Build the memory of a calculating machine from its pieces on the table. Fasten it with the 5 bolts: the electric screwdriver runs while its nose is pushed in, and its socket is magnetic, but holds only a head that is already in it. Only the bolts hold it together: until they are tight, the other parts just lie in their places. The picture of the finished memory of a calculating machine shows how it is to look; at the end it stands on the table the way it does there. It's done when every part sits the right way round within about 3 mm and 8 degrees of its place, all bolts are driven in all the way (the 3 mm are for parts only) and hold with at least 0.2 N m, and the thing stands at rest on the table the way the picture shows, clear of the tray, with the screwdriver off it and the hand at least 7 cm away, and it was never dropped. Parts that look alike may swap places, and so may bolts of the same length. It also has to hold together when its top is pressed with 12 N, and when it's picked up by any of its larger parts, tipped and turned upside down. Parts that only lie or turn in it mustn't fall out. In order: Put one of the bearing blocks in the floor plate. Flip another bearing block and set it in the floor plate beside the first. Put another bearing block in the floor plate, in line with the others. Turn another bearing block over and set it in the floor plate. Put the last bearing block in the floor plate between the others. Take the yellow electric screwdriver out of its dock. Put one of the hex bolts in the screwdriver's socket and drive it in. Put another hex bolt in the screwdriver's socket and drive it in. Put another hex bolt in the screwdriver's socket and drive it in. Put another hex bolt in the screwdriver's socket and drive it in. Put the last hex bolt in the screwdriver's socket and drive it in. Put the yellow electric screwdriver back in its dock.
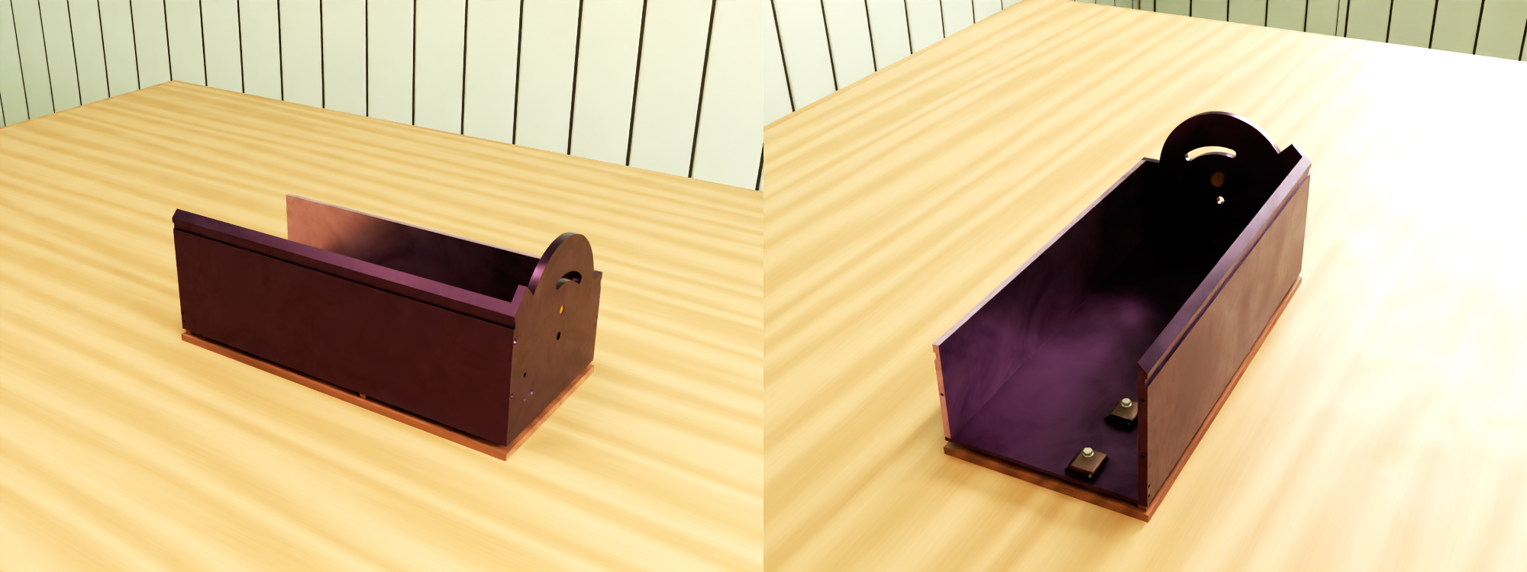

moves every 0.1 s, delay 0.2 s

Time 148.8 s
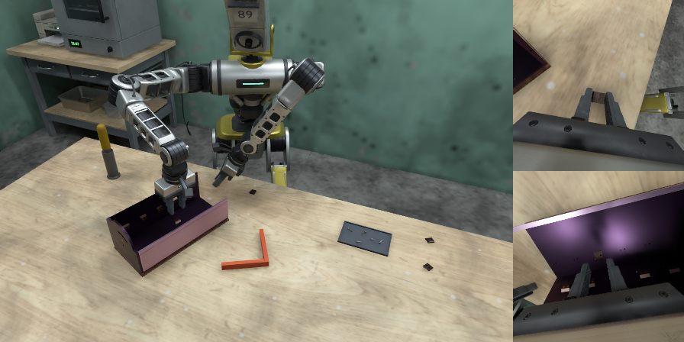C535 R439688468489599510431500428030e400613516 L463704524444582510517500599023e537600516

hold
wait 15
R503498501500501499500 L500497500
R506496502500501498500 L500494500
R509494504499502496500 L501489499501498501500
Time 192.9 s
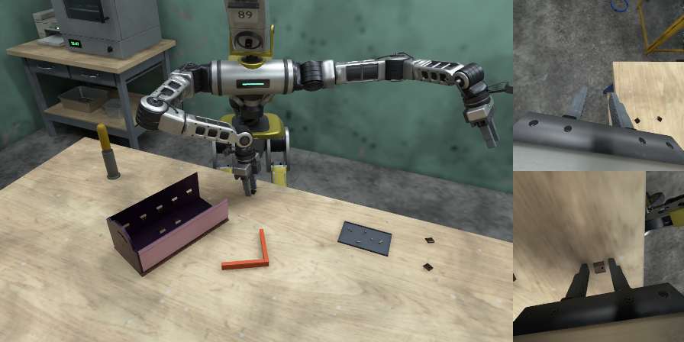C535 R496705512513599494540500591021e422625505 L677642491546582466440500420039e624615575

hold
R500500500500500500480
hold
hold
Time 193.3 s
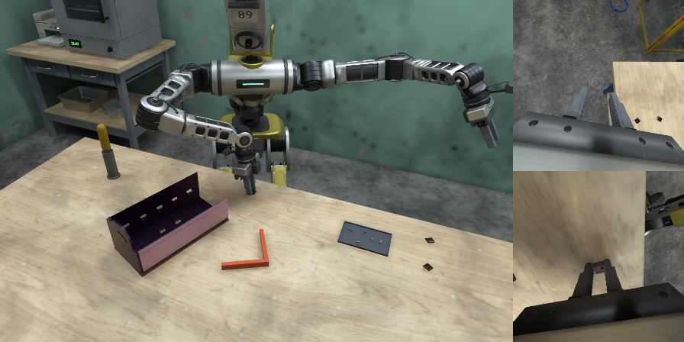C535 R496705512513599494540500591019e422625505 L677642491546582466440500420039e624615575

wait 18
R500497500
R500494500
R499490499500502500500
R496488496501505500500
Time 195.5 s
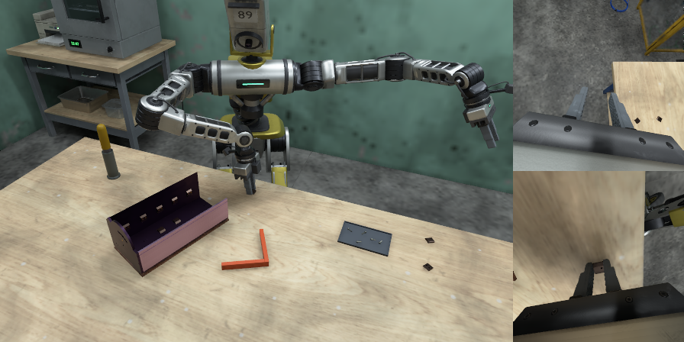C535 R496703512513599494540500591019e422624505 L677642491546582466440500420039e624615575

R492486492502511500500
R487486488503517501500e487489504
R482487484504524501500 Le500502500
R477488480504530501500
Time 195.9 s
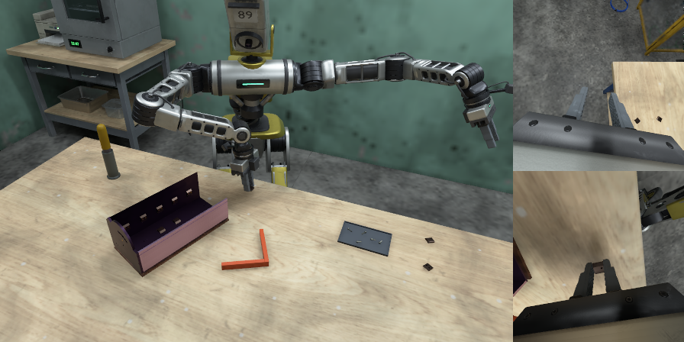C535 R491697508511599495558497582019e418621506 L677642491546582466440500420039e624614575

R473491477505535501500
R471492474505539501500e478494510
R469495474505541502500
R470496474504541502500
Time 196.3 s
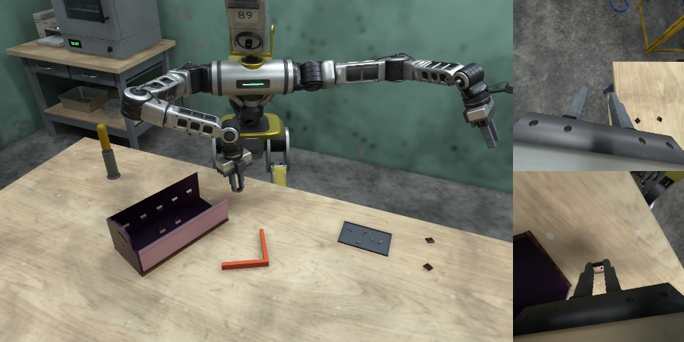C535 R481694499508600497588494547019e408619510 L677642491546582466440500420039e624615575

R470496474504540503500
R469495474504540503500
R470495473503541503500
R471495473502541503500e492495506
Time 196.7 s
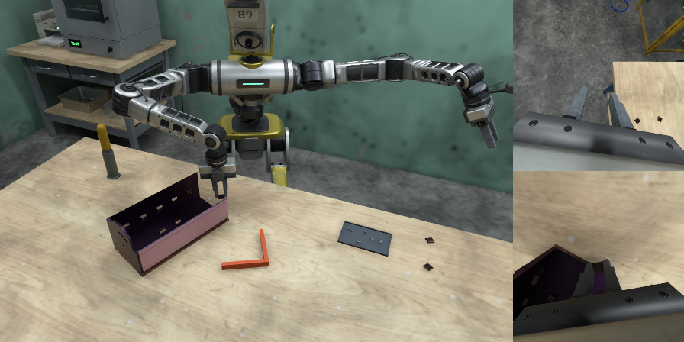C535 R468692488504600500599496488019e401618514 L677642491546582466440500420039e624615575

R470495474502541503500
R469495474502541503500
R469495474502541504500
R470496474502540505500
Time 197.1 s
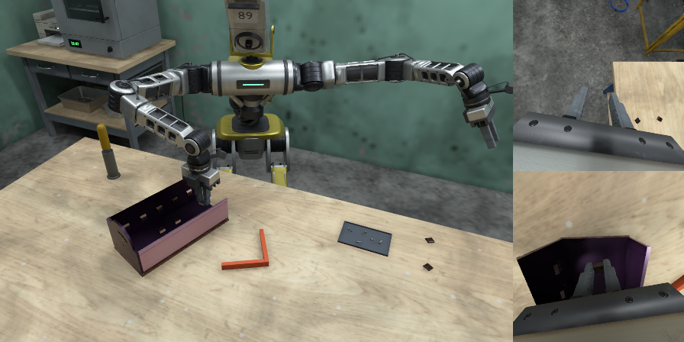C535 R455690477500600502574501433019e398617517 L677642492546582466440500420039e624615575

R470496474501540505500
R470496474500541505500e502496499
R469495474499541505500
R470494474499540505500
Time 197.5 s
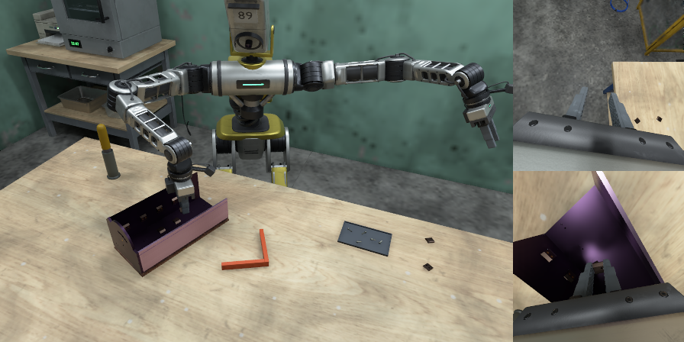C535 R442688466496600506523506403019e398617517 L677642491546582466440500420039e624615575

R470495475499540505500
R471496475499539506500
R473501478499535506500
R477507481498529505500
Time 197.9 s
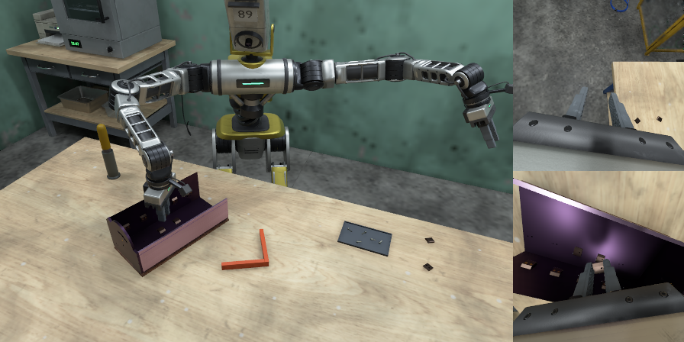C535 R427686454492599509458505409019e401617514 L677642492546582466440500420039e624615575

R480512485498522504500
R484514489499516503500
R490515494499510502500
R494515498499505501500
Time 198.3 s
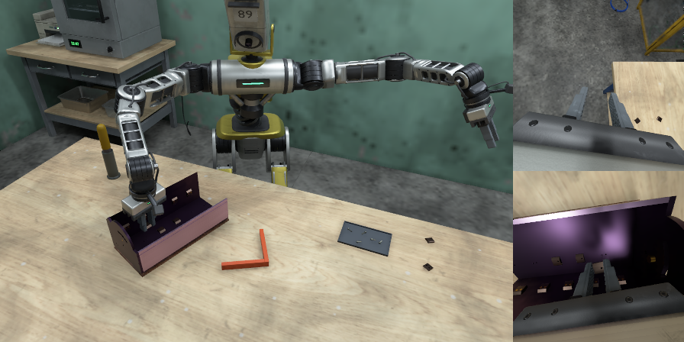C535 R420690449490599510434501425019e405620511 L677642491546582466440500420039e624615575

R497512500
R498508500
hold
R500501500
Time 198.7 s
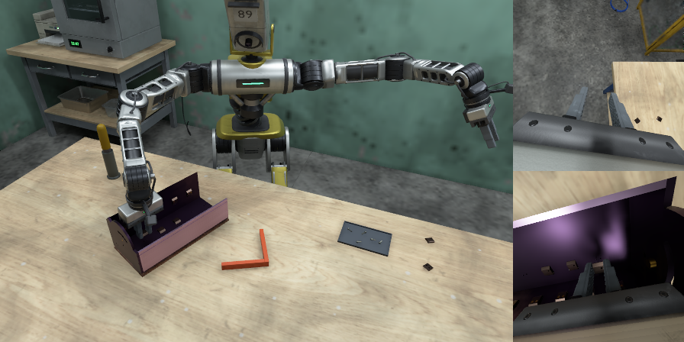C535 R418695449489599510430500428019e406623511 L677642491546582466440500420039e624615575

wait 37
R500501500
R500504501
R500507501
R500510501
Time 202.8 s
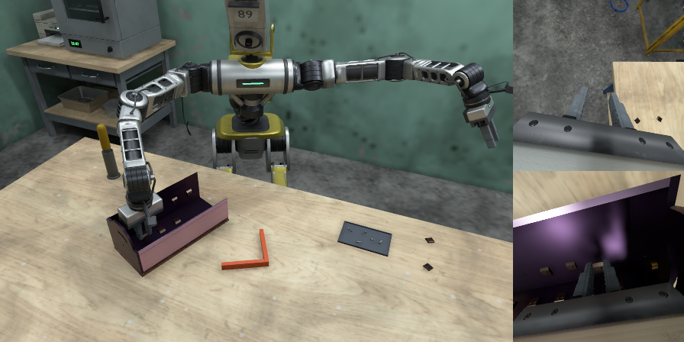C535 R418696449490599510431500428019e406623511 L677642491546582466440500420039e624615575

R501511501
R500510501
R500508500
R500505500
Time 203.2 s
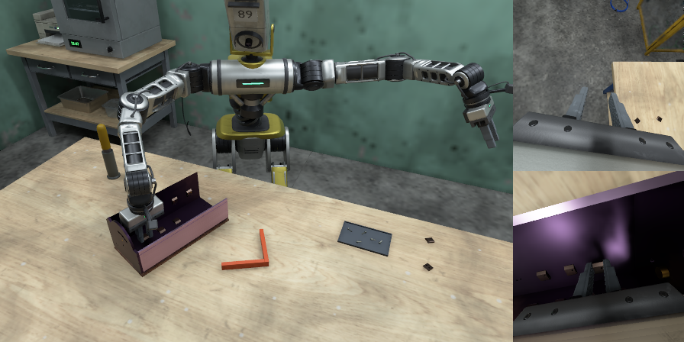C535 R418700449490599510430500428019e406625511 L677642491546582466440500420039e624615575

R500503500
hold
hold
hold
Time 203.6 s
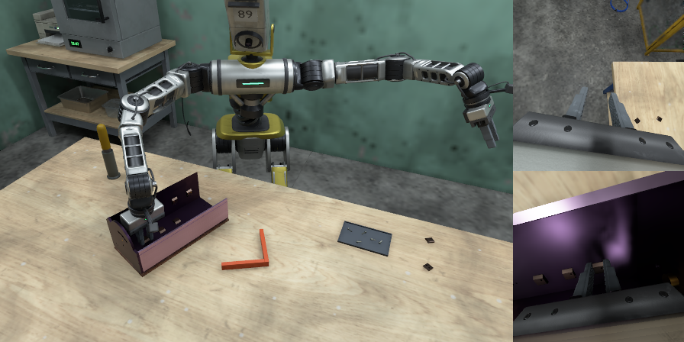C535 R418701449489599509430499428019e406626511 L677642492546582466440500420039e624615575

hold
hold
hold
R500502500501500500515
R500502500501500500511
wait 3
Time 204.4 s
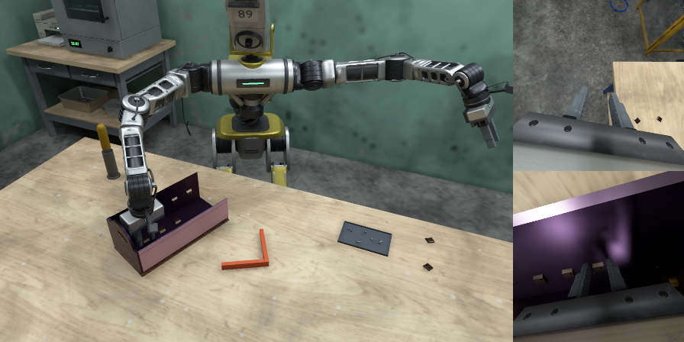C535 R418701449490599510430500428030e407626511 L677642492546582466440500420039e624615575

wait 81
R501501501
R501499500
R501495500
R502488499
R503482500499500499500
R507478502500501498500e496485503
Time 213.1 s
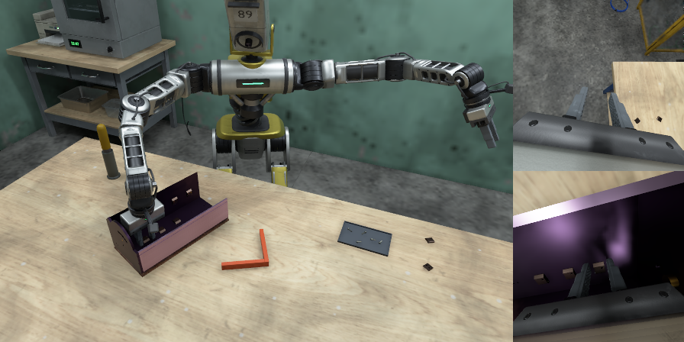C535 R418700449489599510431500428030e407625511 L677642491546582466440500420039e624615575

R511474504500502496504
R518472507500504493500
R524471512499505490500
R532470517499506487497
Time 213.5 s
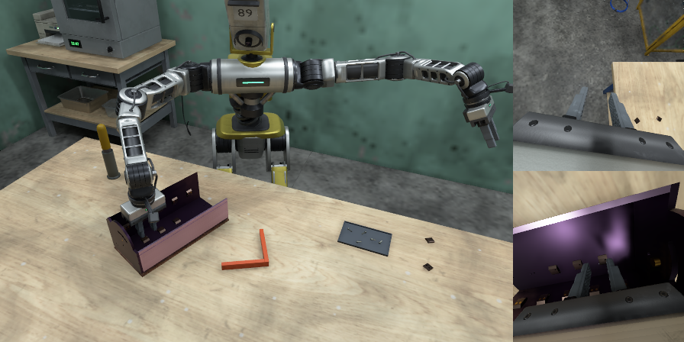C535 R423688451496599510428504430034e404619512 L677642491546582466440500420039e624614575

R537471521500507485500
R541473523500508483500
R542473525500509481500
R542472525501509480500e483495516
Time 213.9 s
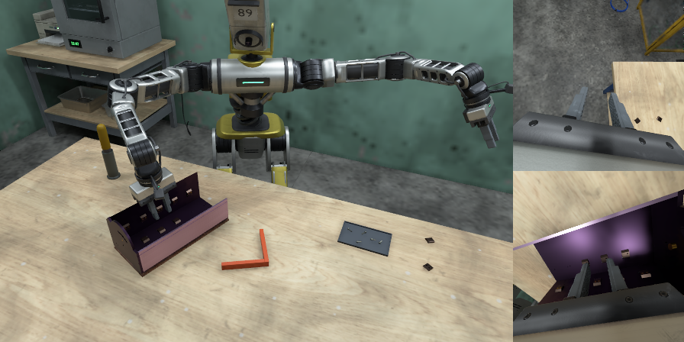C535 R436677457514599508425516436031e396615518 L677642492546582466440500420039e624614575

R543471524502508481500
R544470524502508481505
R544469524502508480500
R542471524503508480497
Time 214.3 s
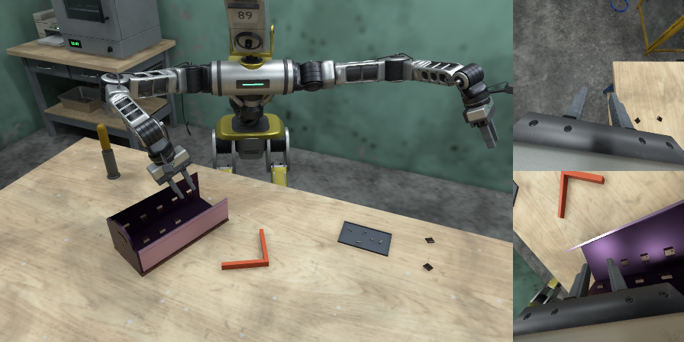C535 R457664469544590504425540447036e389613524 L677642491546582466440500420039e624615575

R542471523503508480500
R543471524503507480500
R543471525504507481500
R540472523504506482500e497499503
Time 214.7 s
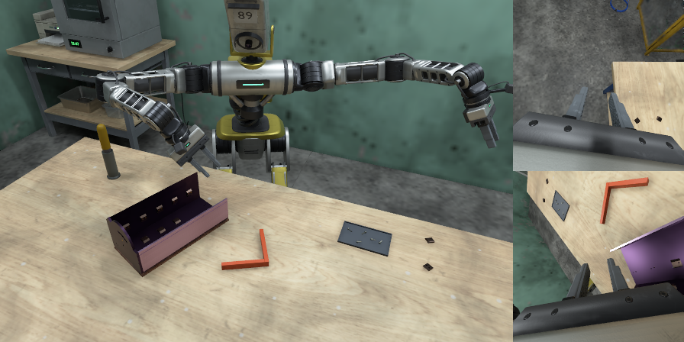C535 R473653478566575501432559456033e385615528 L677642491546582466440500420039e624615575

R536474520504505483500
R529478517503504486504
R522483514502503489500
R515488509501503492497
